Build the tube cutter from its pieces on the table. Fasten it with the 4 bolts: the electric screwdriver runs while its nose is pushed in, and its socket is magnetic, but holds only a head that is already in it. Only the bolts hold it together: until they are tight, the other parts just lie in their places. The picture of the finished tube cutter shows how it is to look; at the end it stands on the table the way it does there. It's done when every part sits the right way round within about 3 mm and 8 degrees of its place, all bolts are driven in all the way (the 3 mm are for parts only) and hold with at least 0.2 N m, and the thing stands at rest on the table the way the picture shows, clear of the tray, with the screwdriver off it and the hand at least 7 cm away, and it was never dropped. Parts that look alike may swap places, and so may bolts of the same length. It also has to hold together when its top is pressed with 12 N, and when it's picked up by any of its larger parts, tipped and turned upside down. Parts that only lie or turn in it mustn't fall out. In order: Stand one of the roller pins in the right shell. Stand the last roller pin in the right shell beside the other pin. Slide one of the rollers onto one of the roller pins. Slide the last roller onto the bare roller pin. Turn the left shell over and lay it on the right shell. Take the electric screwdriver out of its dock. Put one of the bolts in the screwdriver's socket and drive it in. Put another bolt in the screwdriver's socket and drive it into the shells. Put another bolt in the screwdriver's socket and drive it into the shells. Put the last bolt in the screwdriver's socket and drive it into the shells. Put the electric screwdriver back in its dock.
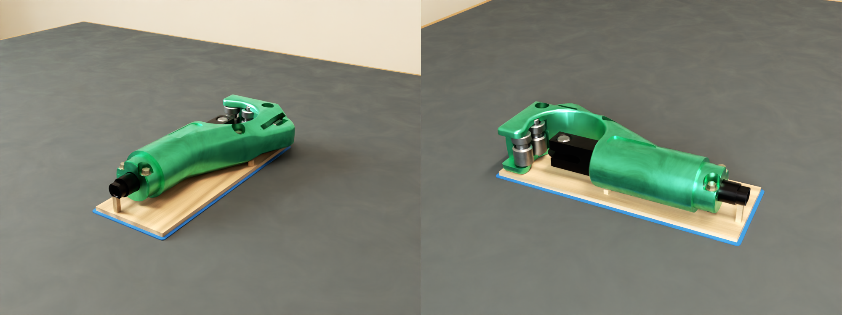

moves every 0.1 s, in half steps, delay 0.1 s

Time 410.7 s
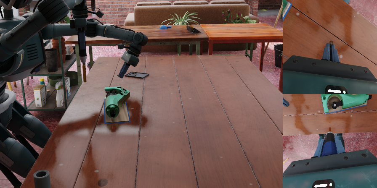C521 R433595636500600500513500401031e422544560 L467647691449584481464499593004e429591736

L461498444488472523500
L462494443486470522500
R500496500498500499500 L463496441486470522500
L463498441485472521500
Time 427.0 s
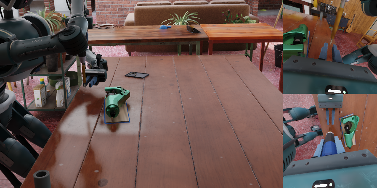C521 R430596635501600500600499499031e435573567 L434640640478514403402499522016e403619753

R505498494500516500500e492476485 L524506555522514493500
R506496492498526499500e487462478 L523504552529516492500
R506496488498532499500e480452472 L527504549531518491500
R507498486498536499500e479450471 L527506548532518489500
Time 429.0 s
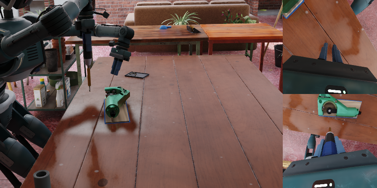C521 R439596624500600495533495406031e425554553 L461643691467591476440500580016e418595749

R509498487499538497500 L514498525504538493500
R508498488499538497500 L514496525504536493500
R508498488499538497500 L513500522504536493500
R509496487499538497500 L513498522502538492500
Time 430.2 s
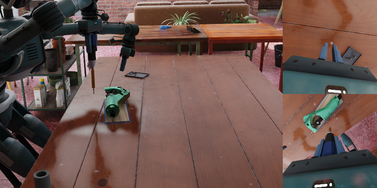C521 R446596616499600494452494412031e421549548 L471642706474596505517500599016e422592746

R508498488499538497500 L517498524497536492500e495490506
R508498488499538497500e491492495 L517496524497536492500
R507498490499538497500 L516496522496538494500e494488508
R508500488499536497500 L513500518498536495500
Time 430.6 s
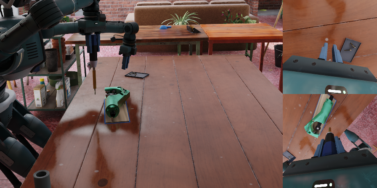C521 R448595614499600493430494429031e419547547 L475641711481598509543500590016e421590747

R507494495501524498500 L510494512497522496500
L503500504
hold
hold
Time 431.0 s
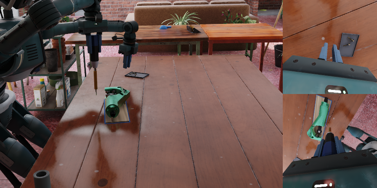C521 R449596612498600494418495443031e418547546 L477640714485598510558500582016e420589748

hold
R501498498498506499500 L503500504501508498500
R505498494499522497500 L509500513497522496500
R508496488499534497500 L514500521496532496500
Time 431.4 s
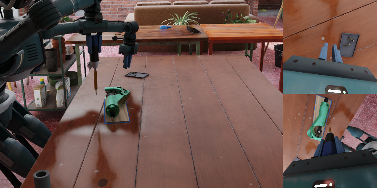C521 R449596612498600493418495444031e418547546 L477641714486598511559500581016e420590748

R508496488501538498500 L517500524496536496500
R506496488501538498500 L518498522496538496500
R509498487499538497500 L517498524494538495500
R511498488497538496500e489488499 L515498523494538495500
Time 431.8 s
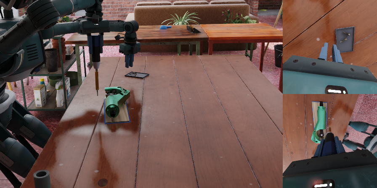C521 R451596609498600494406496467031e417547545 L480641718491599511577500564016e418590750

R510498489499540497500 L516498522494538495500
R508498488499540497500 L515498519495536497500
R509496487499538497500 L515496519495536497500
R510496489497538496500 L516496517495538497500
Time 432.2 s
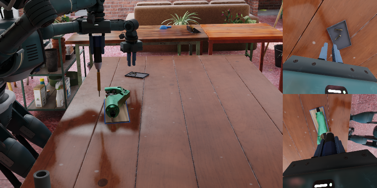C521 R453596606498600493400498495031e415545545 L483640723497600508591500540016e416590752

R508498488498538499500 L515496519494538499500
R508500488498538499500 L515498519494536499500
R509498487499538497500 L513498518494532499500
R508498488499538497500e489490499 L510498516495526497500
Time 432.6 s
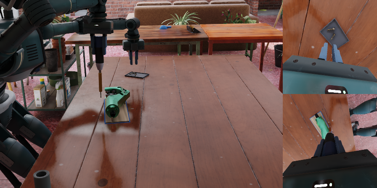C521 R455596603497600493403499522031e414544544 L486640726499600504599500515016e416590752

R506498488501538498500 L505498512496518498500e499492502
R508496488501538498500 L504500506498510499500
R508496488499538497500 L502500501500504500500
R510500489499538497500 L500502500
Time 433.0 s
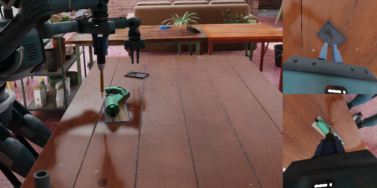C521 R456595600497600494412501548031e413541544 L488639729501600501600499500016e416589752

R507498490501538498500
R505496489501538498500
R506498488499540497500
R508498488499540497500
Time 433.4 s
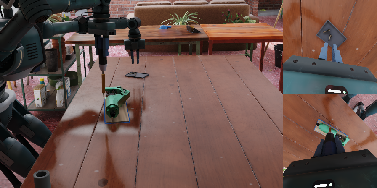C521 R458596597497600494429502571031e412541543 L488639729500600501600500500016e416589752

R508498488499538497500
R508496488499538497500
R510496489499538497500e489496504
R510498489499538497500
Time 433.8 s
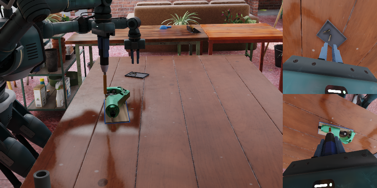C521 R459596595497600495452503588031e411540542 L488639729500600501600500500016e416589752

R509498487499538497500
R509496487499538497500
R509500487499538497500
R508500488498538499500
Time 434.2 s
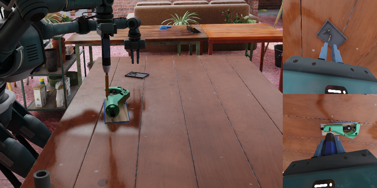C521 R461595592497600495478504597031e409540543 L488639729501600501600499500016e416590752

R508498488500538500500
R508494488501538498500
R508496488501538498500e492490503
R508496488501538498500
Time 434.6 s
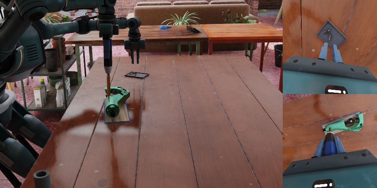C521 R462596590497600496506504600031e409539543 L488639729500600501600500500016e416590752

R508496488501538498500
R508498488501538498500
R508500488501538498500e501506494
R508500488501538498500
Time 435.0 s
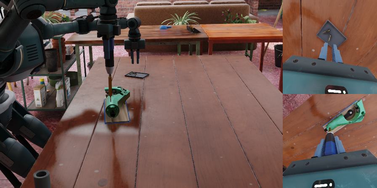C521 R463595587497600497533503594031e407538543 L488639729500600501600500500016e416590752

R508498488501538498500e502508492
R508498488501538498500
R508498488501538498500
R508498488501540498500e504508493
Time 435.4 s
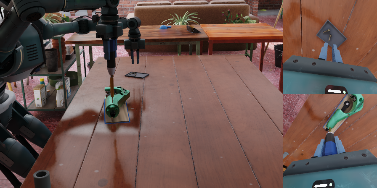C521 R465596585498600499558502582031e408539541 L488639729500600501600500500016e416590752

R508496488499540497500
R508498488498536499500
R507496490500532500500
R505498494500526500500
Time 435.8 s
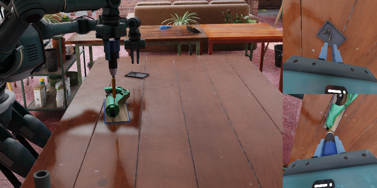C521 R466596583499600499578502562031e408540540 L488639729500600501600500500016e416590752

R504498496501520498500
R504498497499512497500
hold
R500498500500500500500
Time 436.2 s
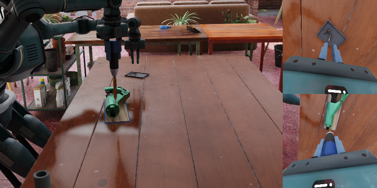C521 R467596582499600500587501549031e407540540 L488639729500600501600500500016e416590752

hold
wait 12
R500500500
R501506503
R501514503
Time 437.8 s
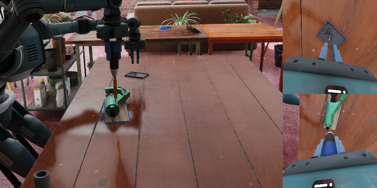C521 R467596582499600500587501550031e407540540 L488639729500600501600500500016e416590752

R501518503
R500520500
R500518500e507516490
R499514502
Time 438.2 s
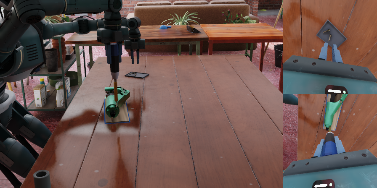C521 R468600582499600500587501549031e408541540 L488639729500600501600500500016e416590752

R499508502e506516492
hold
hold
hold
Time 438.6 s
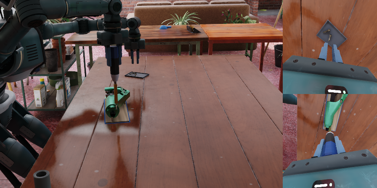C521 R468602583500600499587501550031e409544538 L488639729500600501600500500016e416590752

R500504500
hold
R500506500
R503510499
R504512502
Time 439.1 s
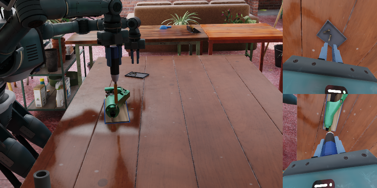C521 R468602582500600499587501550031e409544538 L488639729500600501600500500016e416590752

R501510503
R498508504
R496502500
R494496499
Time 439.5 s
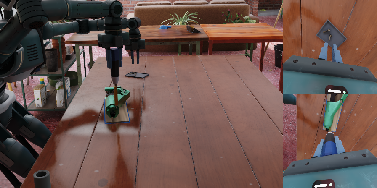C521 R468604583499600499587501549031e410545538 L488639729500600501600500500016e416590752

R496496496
R501496494
R506496496
R506496501
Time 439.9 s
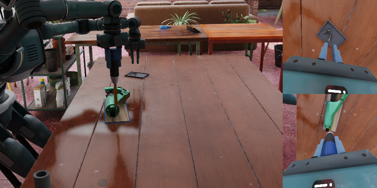C521 R467603582500600500587500550031e409545537 L488639729500600501600500500016e416590752

R503498504
R498498504
R497498501
hold
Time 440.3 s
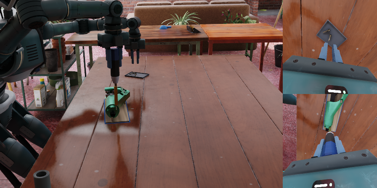C521 R468603583499600500587501550031e410545538 L488639729500600501600500500016e416590752

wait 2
R500498500
R500508500
R500520500
R500526500
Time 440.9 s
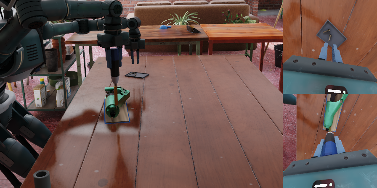C521 R468604583499600500587501550031e410545538 L488639729500600501600500500016e416590752

R500522500
R500518500
hold
hold
